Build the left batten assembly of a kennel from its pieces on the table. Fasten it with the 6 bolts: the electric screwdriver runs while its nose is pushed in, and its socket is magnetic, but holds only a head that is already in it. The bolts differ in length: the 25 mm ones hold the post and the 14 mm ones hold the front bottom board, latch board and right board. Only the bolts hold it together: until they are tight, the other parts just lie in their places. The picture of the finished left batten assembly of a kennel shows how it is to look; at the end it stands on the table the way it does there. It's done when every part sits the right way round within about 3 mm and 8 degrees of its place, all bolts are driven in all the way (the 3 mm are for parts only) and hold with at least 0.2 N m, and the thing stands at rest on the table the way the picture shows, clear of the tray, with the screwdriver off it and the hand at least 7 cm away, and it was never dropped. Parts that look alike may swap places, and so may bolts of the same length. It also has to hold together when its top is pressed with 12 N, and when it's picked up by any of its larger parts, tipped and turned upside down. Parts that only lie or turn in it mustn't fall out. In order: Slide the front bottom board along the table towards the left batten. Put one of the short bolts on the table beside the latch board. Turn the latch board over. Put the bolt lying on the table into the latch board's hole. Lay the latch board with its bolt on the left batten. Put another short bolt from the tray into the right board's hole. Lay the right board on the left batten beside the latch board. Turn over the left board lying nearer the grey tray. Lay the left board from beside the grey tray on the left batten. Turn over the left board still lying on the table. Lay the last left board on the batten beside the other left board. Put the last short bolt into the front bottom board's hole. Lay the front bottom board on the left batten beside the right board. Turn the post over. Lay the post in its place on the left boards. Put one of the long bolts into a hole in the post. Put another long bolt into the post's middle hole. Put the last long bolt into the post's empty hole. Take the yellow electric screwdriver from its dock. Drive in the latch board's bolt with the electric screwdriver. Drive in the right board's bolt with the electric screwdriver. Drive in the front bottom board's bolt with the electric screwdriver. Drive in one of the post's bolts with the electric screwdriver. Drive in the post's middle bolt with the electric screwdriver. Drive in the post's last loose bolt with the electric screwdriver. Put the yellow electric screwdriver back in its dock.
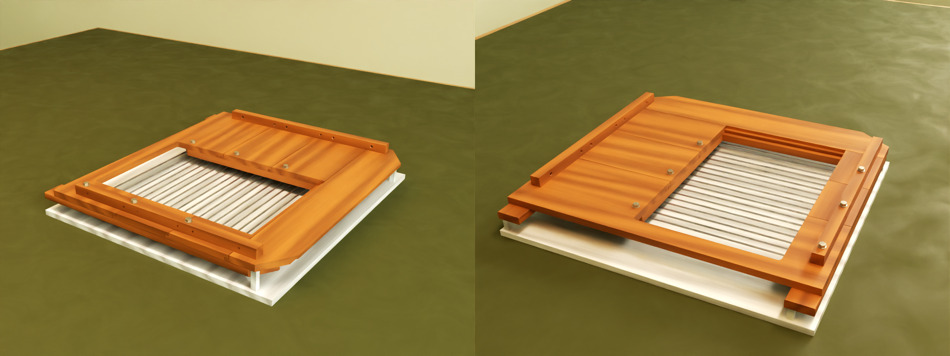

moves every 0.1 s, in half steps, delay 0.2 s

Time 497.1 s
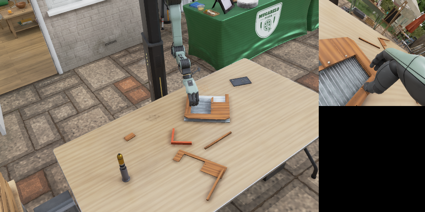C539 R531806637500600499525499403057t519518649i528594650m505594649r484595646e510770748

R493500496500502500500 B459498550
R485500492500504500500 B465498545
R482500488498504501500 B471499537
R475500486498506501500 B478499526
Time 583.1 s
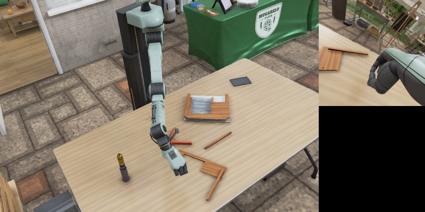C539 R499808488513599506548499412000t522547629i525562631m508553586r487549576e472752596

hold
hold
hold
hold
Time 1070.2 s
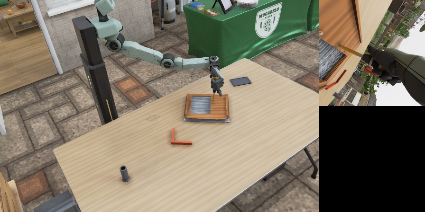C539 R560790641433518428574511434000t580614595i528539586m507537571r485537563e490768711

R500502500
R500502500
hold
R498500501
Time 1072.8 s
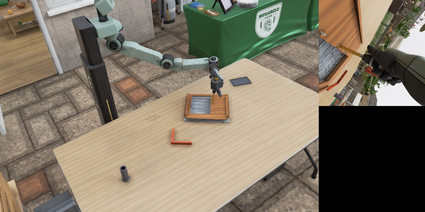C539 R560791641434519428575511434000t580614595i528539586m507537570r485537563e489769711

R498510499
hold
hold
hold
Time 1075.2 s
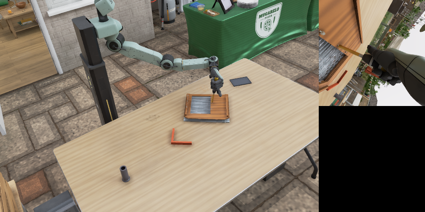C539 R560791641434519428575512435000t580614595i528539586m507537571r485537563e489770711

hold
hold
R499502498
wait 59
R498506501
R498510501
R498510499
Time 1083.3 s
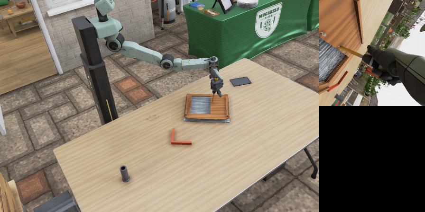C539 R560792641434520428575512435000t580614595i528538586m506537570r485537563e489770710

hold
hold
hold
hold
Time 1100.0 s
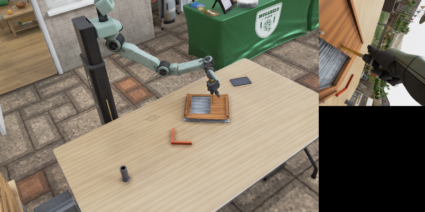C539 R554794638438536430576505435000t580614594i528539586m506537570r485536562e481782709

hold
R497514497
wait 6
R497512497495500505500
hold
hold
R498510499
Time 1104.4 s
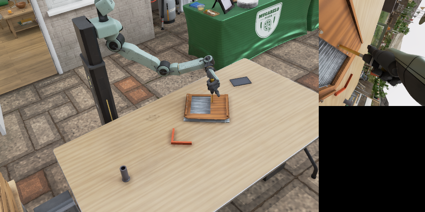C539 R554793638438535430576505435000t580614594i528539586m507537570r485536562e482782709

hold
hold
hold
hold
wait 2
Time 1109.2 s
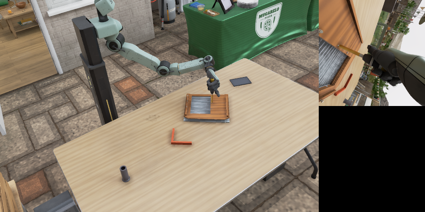C539 R554793638438535430576505435000t580614594i528539586m507537570r485536562e482782709

hold
R499502498
hold
hold
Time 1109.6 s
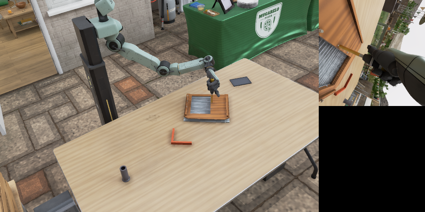C539 R554793638438535430576506435000t580614594i528539586m507537570r485536562e482782709

hold
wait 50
R502502499
R504500501
R502496501
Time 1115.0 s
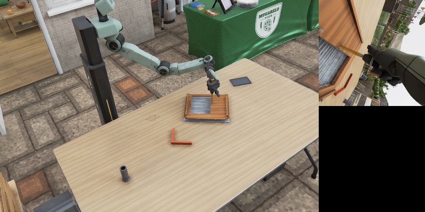C539 R554793638438535430576506435000t580614594i528539586m507537570r485536562e482782709

R502490499
R502480499
R500478500
hold
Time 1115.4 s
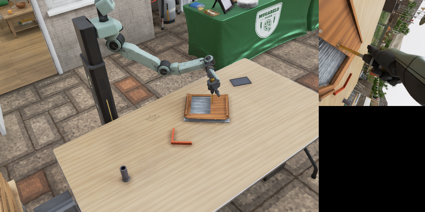C539 R555792638437533430576506435000t580614594i528539586m507537570r485536562e482781709

hold
hold
hold
hold
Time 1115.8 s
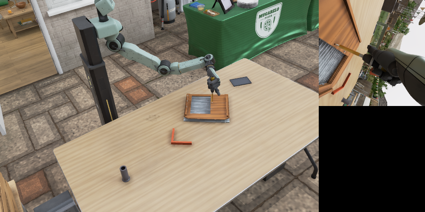C539 R555790638437533430576506435000t580614594i528539586m507537570r485536562e483781709

hold
hold
hold
hold
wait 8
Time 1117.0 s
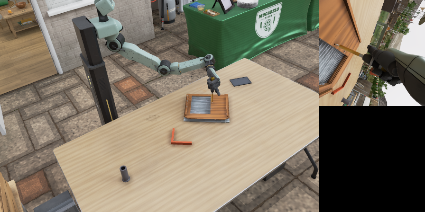C539 R555790638437533430576505435000t580614594i528539586m507537570r485536562e483781709

hold
hold
hold
hold
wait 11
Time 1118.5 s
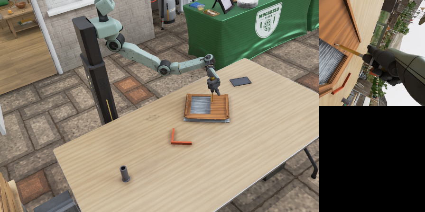C539 R555790638437533430576505435000t580614594i528539586m507537570r485536562e483781709

hold
hold
hold
hold
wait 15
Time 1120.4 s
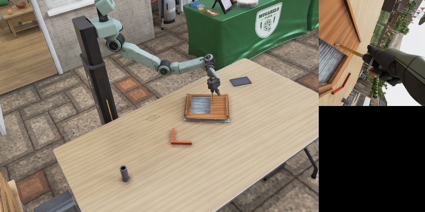C539 R555790638437533430576505435000t580614594i528539586m507537570r485536562e483781709

hold
hold
hold
hold
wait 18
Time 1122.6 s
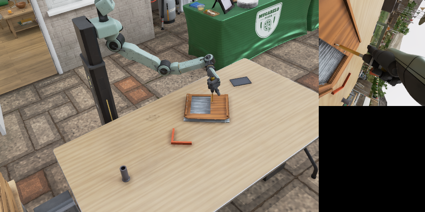C539 R555790638437533430576505435000t580614594i528539586m507537570r485536562e483781709

hold
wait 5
R498498501502500499500
R498498501504500499500
R498500501
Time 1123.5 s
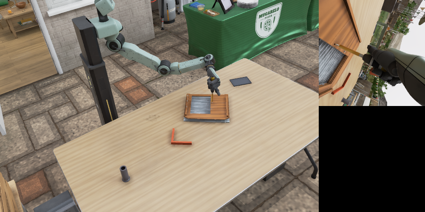C539 R555790638437533430576505435000t580614594i528539586m507537570r485536562e483781709

R498498501504500499500
R498498501
hold
hold
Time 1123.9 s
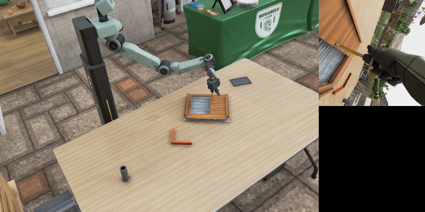C539 R554790638437534430576507435000t580614594i528539586m507537570r485536562e482781709

hold
hold
hold
hold
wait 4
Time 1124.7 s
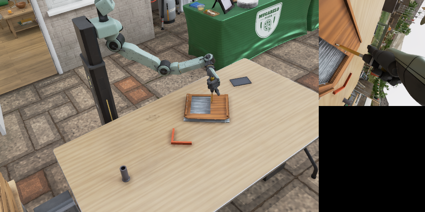C539 R554790638437535430576507435000t580614594i528539586m507537570r485536562e482781709

hold
hold
hold
hold
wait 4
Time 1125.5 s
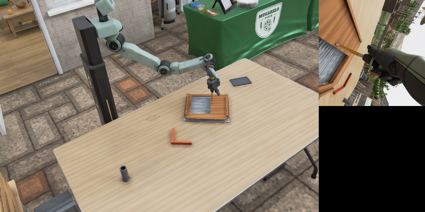C539 R554790638437535430576507435000t580614594i528539586m507537570r485536562e482781709

hold
hold
hold
hold
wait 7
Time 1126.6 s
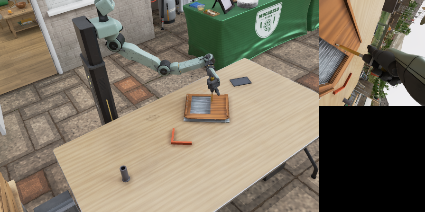C539 R554790638437535430576507435000t580614594i528539586m507537570r485536562e482781709

hold
hold
hold
hold
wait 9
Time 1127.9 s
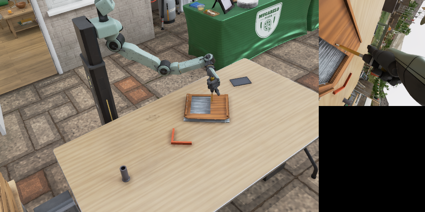C539 R554790638437535430576507435000t580614594i528539586m507537570r485536562e482781709

hold
hold
hold
hold
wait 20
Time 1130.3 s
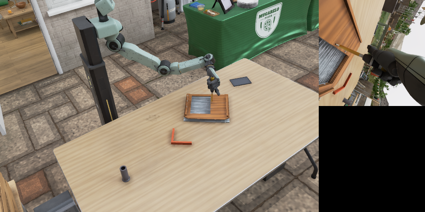C539 R554790638437535430576507435000t580614594i528539586m507537570r485536562e482781709

hold
hold
hold
hold
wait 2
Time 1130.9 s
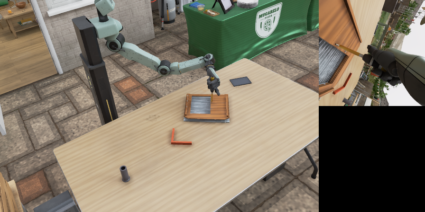C539 R554790638437535430576507435000t580614594i528539586m507537570r485536562e482781709

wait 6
R500500500
hold
hold
hold
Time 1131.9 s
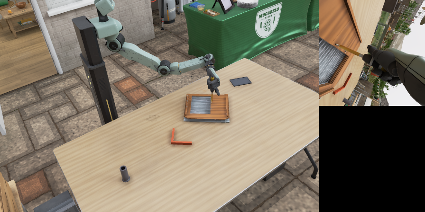C539 R554790638437535430576507435000t580614594i528539586m507537570r485536562e482781709

R500500500
hold
R498500501
R498500501
R500502500
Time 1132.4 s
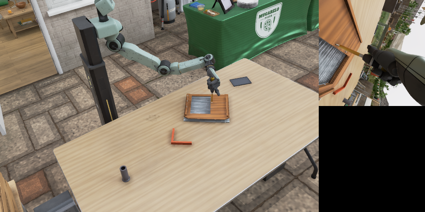C539 R554790638437535430576507435000t580614594i528539586m507537570r485536562e482781709

R500502500
hold
R500500500
R500500500
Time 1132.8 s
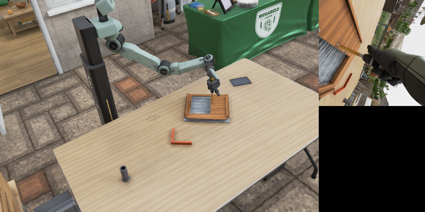C539 R554791638437535430576507435000t580614594i528539586m507537570r485536562e482781709

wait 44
R498500501
hold
R500500500
R500500500
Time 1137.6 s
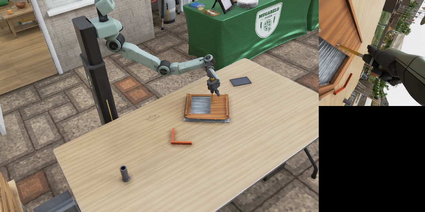C539 R554792638437535430576507435000t580614594i528539586m507537570r485536562e482781709

R500502500
hold
R498502501
hold
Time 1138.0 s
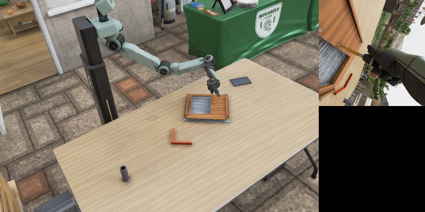C539 R554792638437535430576507435000t580614594i528539586m507537570r485536562e482781708

R501502502
hold
R500502500
hold
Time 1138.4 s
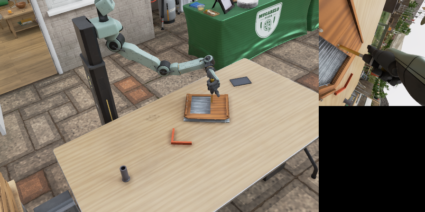C539 R554793638437535430576507435000t580614594i528539586m507537570r485536562e482781709

hold
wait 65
R498506501
R498508501
R498508499
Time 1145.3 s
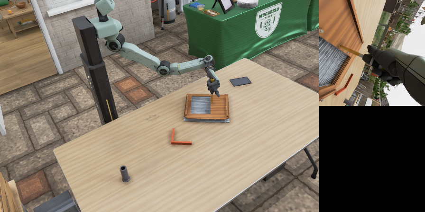C539 R554793638437535430576507435000t580614594i528539586m507537570r485536562e482781708

R499508498r500503497
R499508498
R498508499
R498510499
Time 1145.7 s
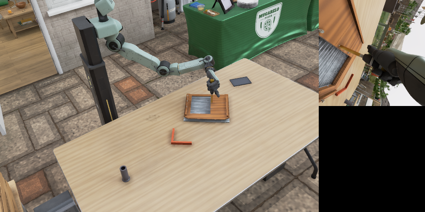C539 R554794638438536431576507435000t580614594i528539586m507537570r485536562e482782708

hold
hold
R498510499
hold
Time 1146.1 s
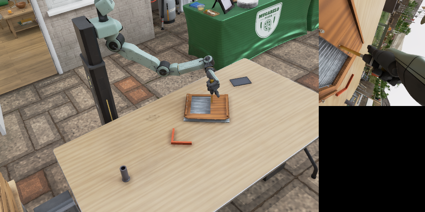C539 R554794638438537431576507435000t580614594i528539586m507537570r485536562e481782708

hold
R498510499
hold
hold
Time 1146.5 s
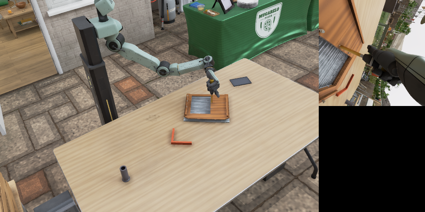C539 R553794638438537431576506435000t580614594i528539586m507537570r485536562e481782708

R500510500
R500512500
hold
hold
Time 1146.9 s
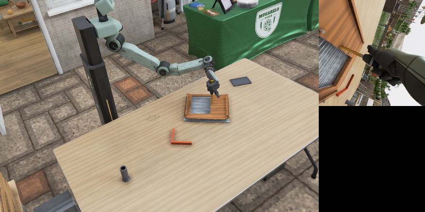C539 R553795638438537431576506435000t580614594i528539586m507537570r485536562e481782708

hold
R498510499
hold
R498512499
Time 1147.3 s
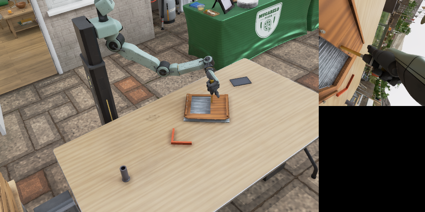C539 R553795638438537431576506435000t580614594i528539586m507537570r485536562e481782708

hold
hold
hold
hold
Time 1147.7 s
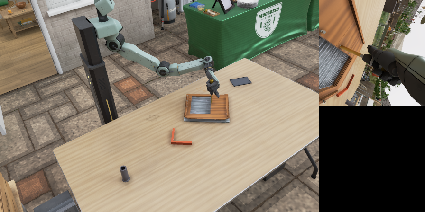C539 R553795638438537431576506435000t580614594i528539586m507537570r485536562e481783708

R500512500
hold
hold
hold
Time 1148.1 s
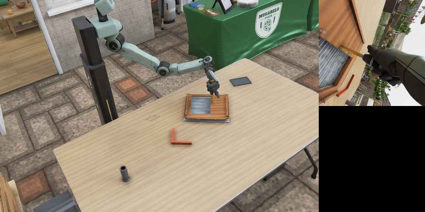C539 R553795638438537431576506435000t580614594i528539586m506537570r485536562e481783708

R498512499
hold
hold
R500512500
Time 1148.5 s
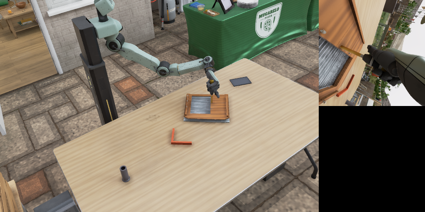C539 R553795638438537431576506436000t580614594i528539586m506537570r485536562e481783708

hold
hold
R498512499
hold
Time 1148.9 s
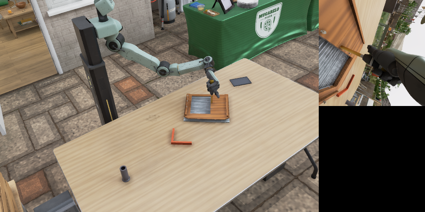C539 R554795638438537431576506435000t580614595i528539586m506537570r485536562e481783708

hold
R500512500
hold
R498514501
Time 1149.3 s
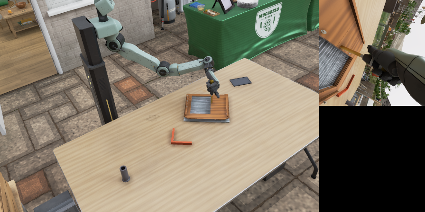C539 R553795638438537431576506436000t580614594i528539586m506537570r485536562e481783708

hold
R498512499
R499512498r500503497
hold
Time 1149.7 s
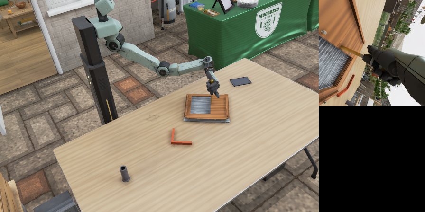C539 R553796638438537431576506435000t580614595i528539586m506537570r485536562e481783708

hold
hold
hold
hold
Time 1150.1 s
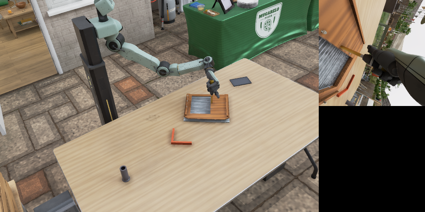C539 R554796638438537431576506436000t580614595i528539586m506537570r485536561e481783708

hold
R498512499
hold
hold
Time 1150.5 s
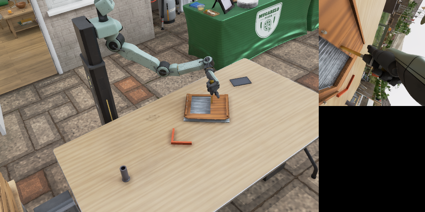C539 R554796638438537431576506436000t580614595i528539586m506537570r485536562e481783708

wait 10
R498510501
R500506500
R501500502
R501494502
R501488502
R501478502
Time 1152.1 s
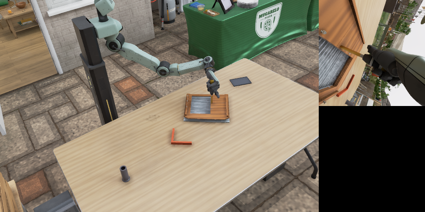C539 R554795638438537431576507435000t580614595i528539586m506537570r485536561e481783708

R500472500
R498482501
hold
hold
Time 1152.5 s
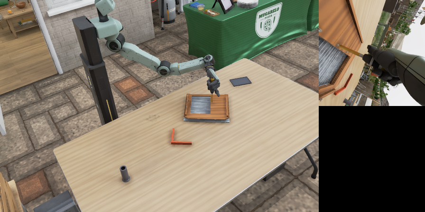C539 R554791638437535430576507435000t580614594i528539586m507537570r485536562e482781708

hold
hold
hold
R500498500
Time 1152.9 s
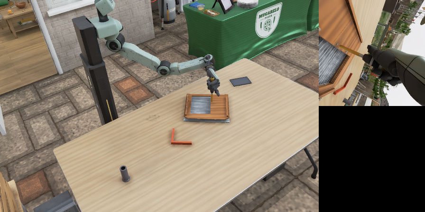C539 R554791638437535430576507435000t580614594i528539586m507537570r485536562e482781708

hold
hold
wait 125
R501492502
R501486502
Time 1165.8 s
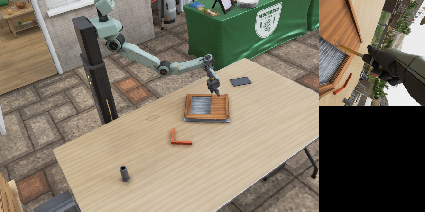C539 R554791638437535430576507435000t580614594i528539586m507537570r485536562e482781708

R502480516
R505476534
R509482554
R512496567
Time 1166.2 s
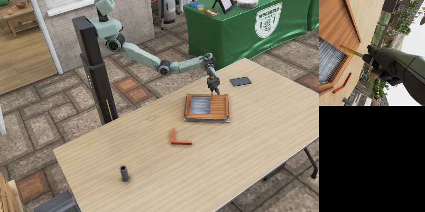C539 R554788640437535430576507435000t580614594i528539586m507537570r485536562e483781709

R513510561
R509518539
R503518520
R500514506
